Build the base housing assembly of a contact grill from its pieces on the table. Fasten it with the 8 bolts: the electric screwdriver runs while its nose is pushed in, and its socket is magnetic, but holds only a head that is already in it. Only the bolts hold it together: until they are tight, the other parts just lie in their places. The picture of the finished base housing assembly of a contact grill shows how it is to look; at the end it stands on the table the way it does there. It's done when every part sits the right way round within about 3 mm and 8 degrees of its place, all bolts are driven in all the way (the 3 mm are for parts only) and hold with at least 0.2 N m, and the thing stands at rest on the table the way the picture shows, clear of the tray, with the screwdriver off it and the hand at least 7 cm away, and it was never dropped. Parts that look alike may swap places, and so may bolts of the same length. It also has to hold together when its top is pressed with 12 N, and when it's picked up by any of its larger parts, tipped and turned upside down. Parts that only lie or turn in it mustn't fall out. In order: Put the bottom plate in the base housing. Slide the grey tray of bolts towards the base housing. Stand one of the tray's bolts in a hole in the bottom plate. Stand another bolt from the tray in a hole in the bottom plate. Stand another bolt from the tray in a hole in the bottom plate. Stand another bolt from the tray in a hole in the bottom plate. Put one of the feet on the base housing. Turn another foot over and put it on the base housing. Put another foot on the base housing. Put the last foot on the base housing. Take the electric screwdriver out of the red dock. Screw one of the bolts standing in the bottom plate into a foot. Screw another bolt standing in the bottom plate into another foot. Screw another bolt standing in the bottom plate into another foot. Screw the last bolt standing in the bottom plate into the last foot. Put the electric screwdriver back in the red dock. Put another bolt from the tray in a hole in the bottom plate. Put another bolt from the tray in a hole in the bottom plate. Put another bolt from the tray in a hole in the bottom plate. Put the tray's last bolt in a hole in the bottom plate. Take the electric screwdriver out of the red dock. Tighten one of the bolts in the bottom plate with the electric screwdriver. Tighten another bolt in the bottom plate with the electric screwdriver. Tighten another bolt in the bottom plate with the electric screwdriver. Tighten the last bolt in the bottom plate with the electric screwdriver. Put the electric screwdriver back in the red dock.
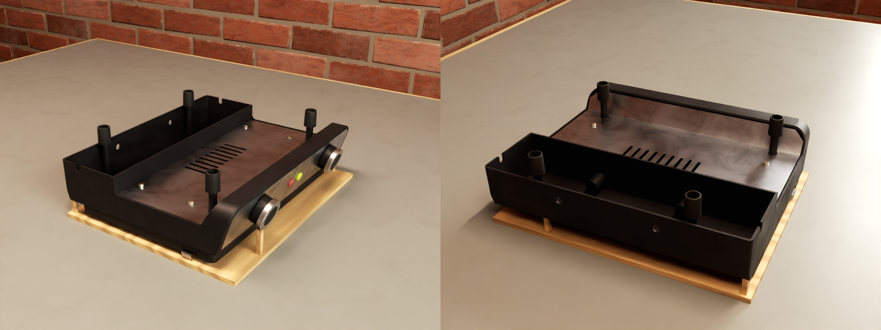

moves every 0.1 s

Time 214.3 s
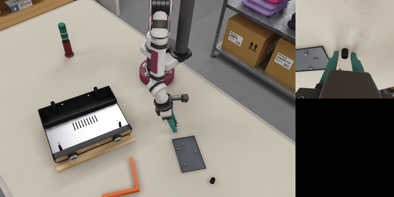C549 R526741414535594499503500600030

hold
R500500500500500500494
hold
hold
R500500500500500500494
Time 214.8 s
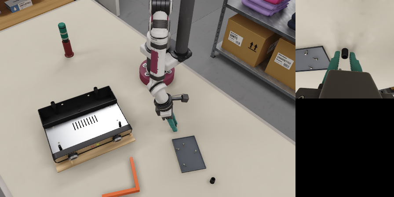C549 R526741414535594499503500600018

hold
R500500500500500500494
hold
hold
hold
R500500500500500500495
R500500500500500500504
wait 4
R499496500
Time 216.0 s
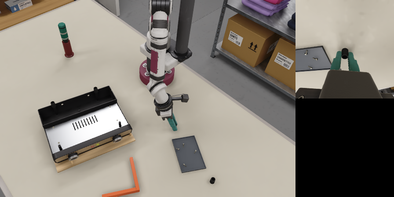C549 R526741414535594499503500600015

R497487499500501500500
R491479498500503500500
R479474498500504500500
R466474497501505500500
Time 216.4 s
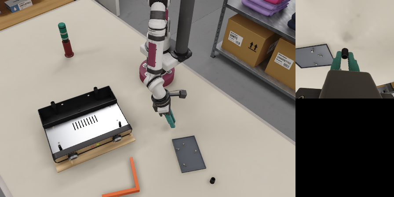C549 R523735414535594497506501600016

R456476497501506500500
R450479496501506501500
R448481495500506501500
R448481494500506501500
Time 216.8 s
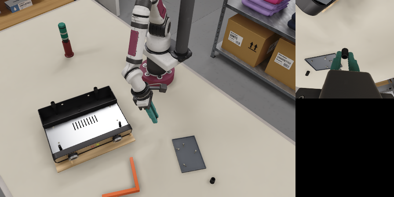C549 R502724412535593494515500599015

R448480494501506501500
R447479494501505501500
R448479494500505501500
R451481494500506501500
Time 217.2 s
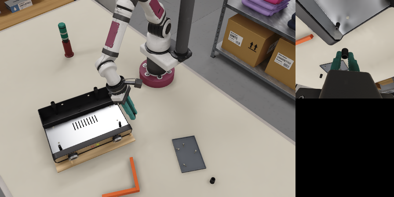C549 R481716410535593492523500597015

R457485495500506501500
R467492496500504501500
R482503497500502501500
R494509498
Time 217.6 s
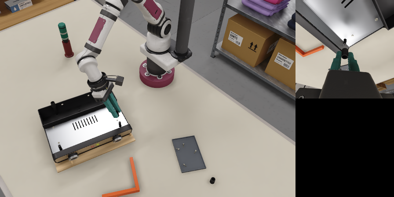C549 R467712409534594490528500596015

R499507499
hold
hold
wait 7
R502503499
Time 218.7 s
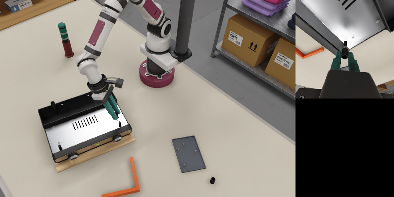C549 R467714408533594490529500596015

R505508499
R507511498
R507511498
R505510499
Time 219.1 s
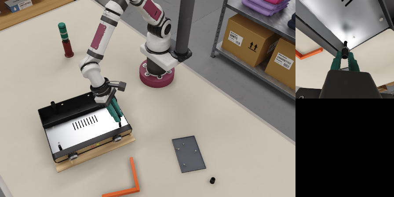C549 R469718408533594490529500596015

R503508500
R501506500
R500505500
R500504500
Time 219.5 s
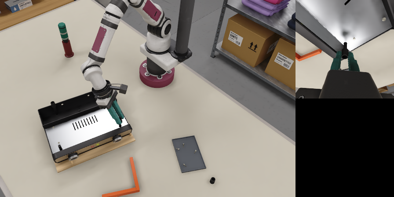C549 R470721407534594490529500596015

hold
R500502500
hold
hold
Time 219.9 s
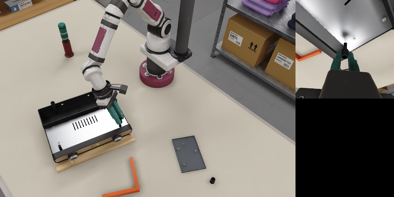C549 R470721407534594490529500596015

hold
hold
hold
R499502500
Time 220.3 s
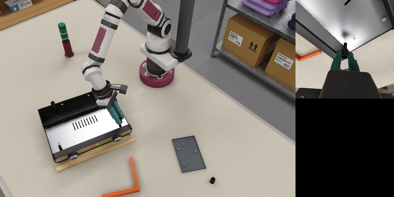C549 R470721407534594490529500596015

R498502500
hold
R498502501
hold
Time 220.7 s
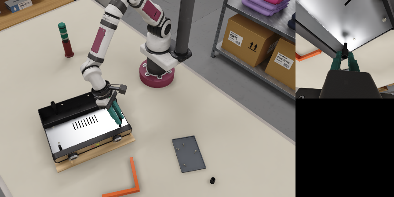C549 R470721407534593490529500596015

hold
hold
hold
hold
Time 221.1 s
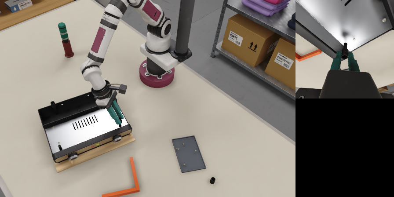C549 R470721408534593489529500596015

hold
hold
hold
hold
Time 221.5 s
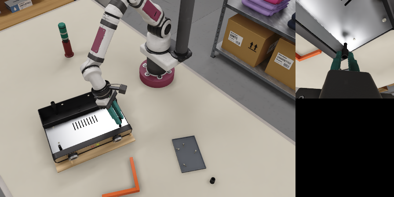C549 R470721408534593489529500596015

hold
hold
hold
hold
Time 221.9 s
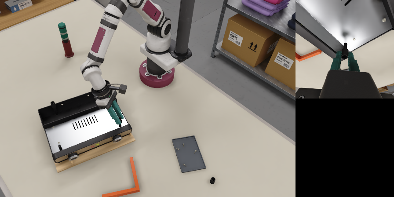C549 R470721408534593489529500596015

hold
hold
R499502500501500501514
R499502500501500501509
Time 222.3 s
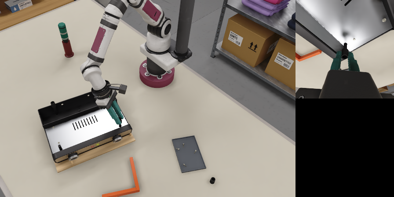C549 R470721408534594490529500596015

hold
hold
hold
hold
hold
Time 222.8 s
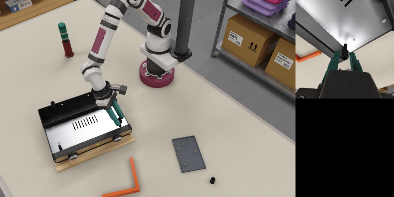C549 R470721408533594490529500596024

R499494500
R499485500
R509482494
R523486485
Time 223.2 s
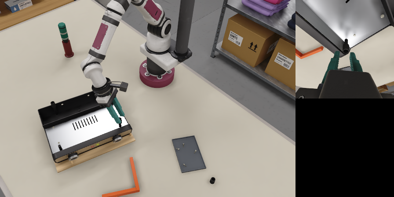C549 R472716406533594490529500596024

R536494478
R543502475500500499506
R546507474
R546507473499500499500
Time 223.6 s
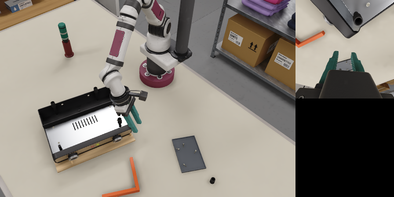C549 R489717396533594491529499596030

R546507473
R547507474
R547508474
R547510473
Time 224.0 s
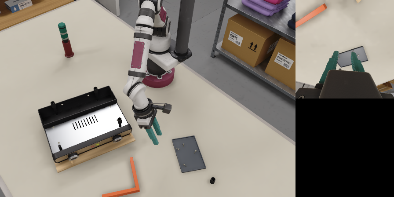C549 R508720385533594491529499596030

R546510473
R545510473
R545509473
R545508472
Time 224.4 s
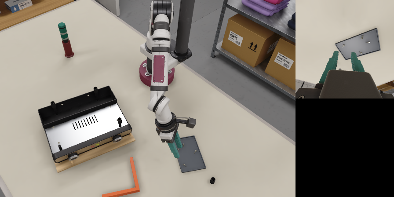C549 R524723376533594491529499596030

R544508471
R544508471
R544508472
R543507472
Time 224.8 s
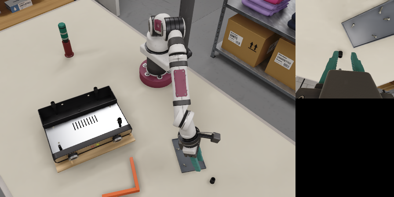C549 R544727363533594491528499596030

R537509477
R528513484
R518516490
R509517495
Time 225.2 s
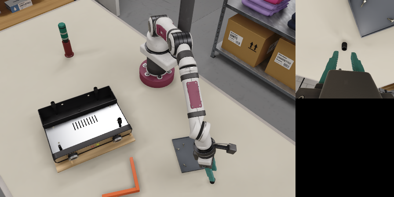C549 R555732357533594491529499596030

R504513498
hold
hold
hold
hold
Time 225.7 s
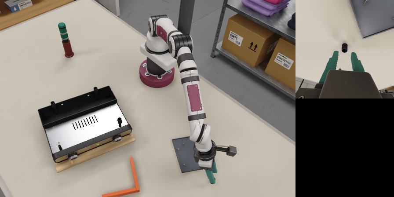C549 R555735357534594490529500596030

hold
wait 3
R500504499
R501509499
R502512499
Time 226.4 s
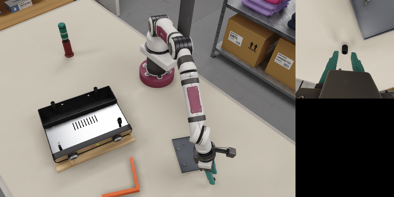C549 R556737357534594490529500596030

R502512499
R502511499
R502509499
R501506499
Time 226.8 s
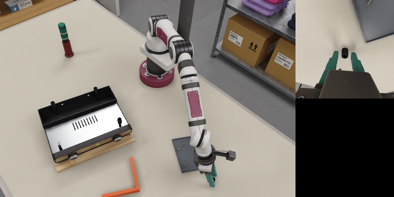C549 R556741356533594490529500596030

hold
hold
R500499500500500500494
hold
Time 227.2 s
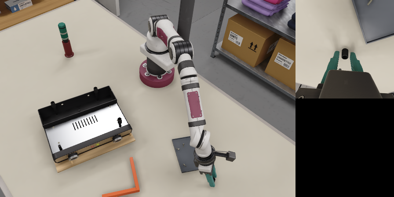C549 R556741356534594490529500596024

R500500500500500500494
hold
R500500500500500500494
hold
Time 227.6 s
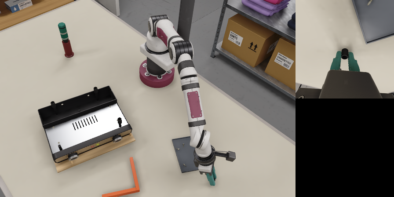C549 R556741356534594490529500596016

R500500500500500500494
hold
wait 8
R499493501500501500500
R496484501500502500500
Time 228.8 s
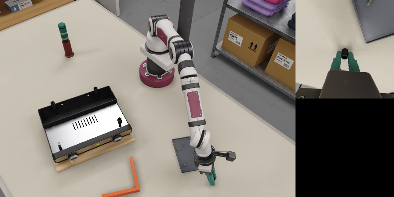C549 R556741356534594490529500596016

R485479503500505500500
R470479507501507500500
R457482509501508500500
R450487510501508501500
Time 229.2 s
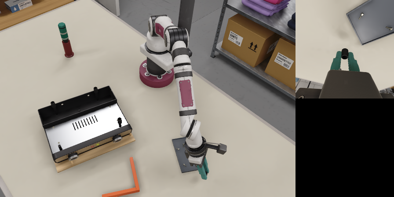C549 R545732359533593486538500593016

R446490510501508501500
R445490511501508501500
R445490511501508501500
R444492511501508501500
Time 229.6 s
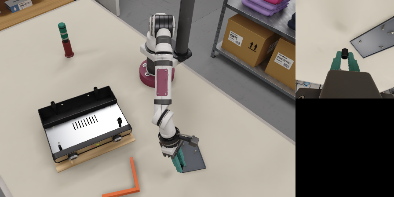C549 R526728363532593483547500588016

R444493511501509501500
R445493511500509501500
R445492512500508501500
R445492512501508501500
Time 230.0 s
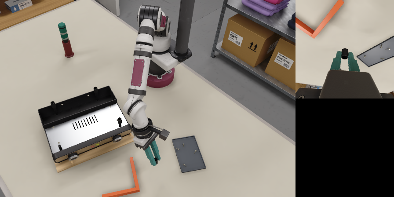C549 R501725368529593479558500581016

R445491511501508501500
R445491510501508501500
R445491511500508501500
R444491512500509501500
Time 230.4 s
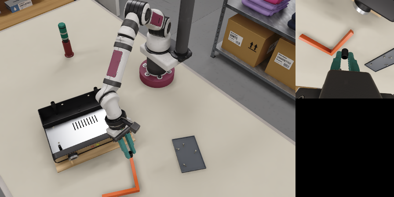C549 R479721372526594476567500574016

R444490512500509501500
R443490511501508501500
R444491510500508501500
R444491510500508501500
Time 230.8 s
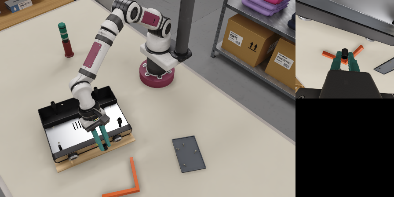C549 R456717377523594473575500566016

R444491510500509501500
R444492511500509501500
R444493511500509501500
R444494511500508501500
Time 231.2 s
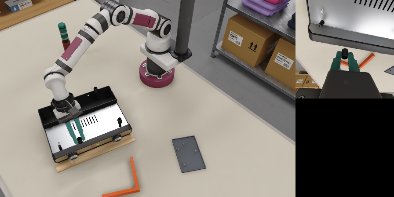C549 R434713382520594471583500556016

R449495509500508501500
R456497507500507501500
R469503503500505501500
R484510499
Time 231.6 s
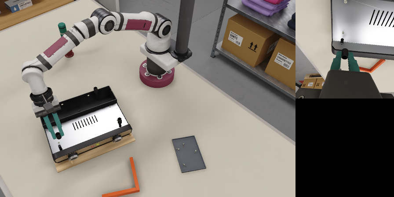C549 R416712385517594469588500548016

R494511497
hold
hold
hold
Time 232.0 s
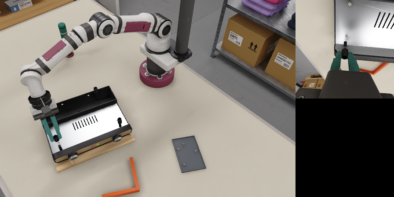C549 R415715384516594469588500548016

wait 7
R500501499
R502504497
R503508495
R503510495
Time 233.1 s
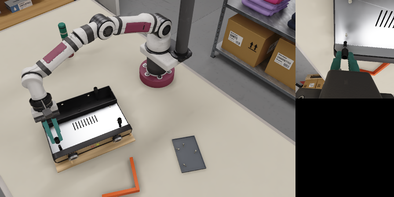C549 R416717383516594469588500548016

R502510496
R501508498
R500506499
R500506500
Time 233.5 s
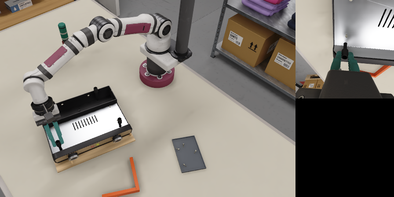C549 R416720382516594469588500548016

R500505501
R500503501
hold
hold
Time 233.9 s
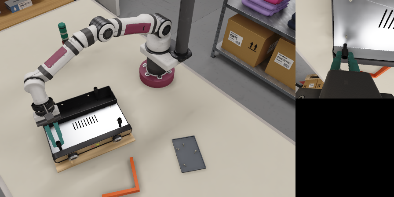C549 R416721382516594469588501548016

hold
hold
hold
hold
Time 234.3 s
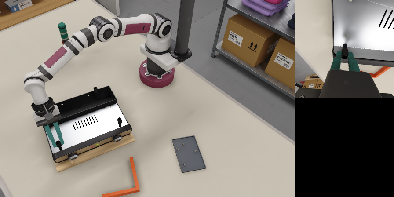C549 R416721382516594469588501548016

hold
hold
hold
hold
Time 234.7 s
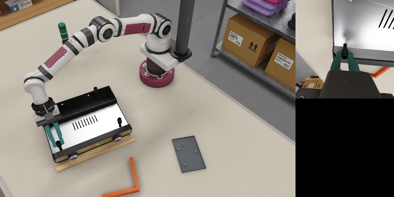C549 R416721382516594469588501548016

hold
hold
hold
hold
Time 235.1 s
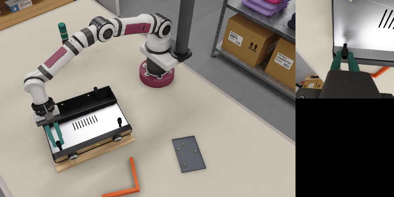C549 R416721382516594469588501548016

hold
hold
hold
hold
hold
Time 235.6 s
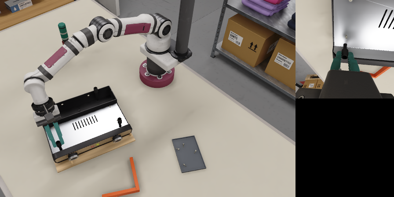C549 R416721382516594469588501548016

hold
hold
hold
hold
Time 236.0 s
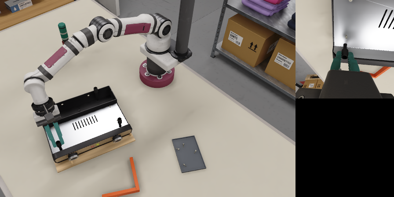C549 R416721382516594469588501548016

hold
hold
hold
hold
